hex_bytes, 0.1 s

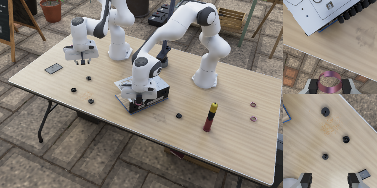R -319 968 1322, 0 100 0, -97 0 -24, 56. L 35 1040 1065, 0 100 0, 100 0 1, 36. Camera 1215, 3 68 73, 100 -5 0

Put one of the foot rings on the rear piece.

7C58188218018007F14CC90079081D80080A8409ED
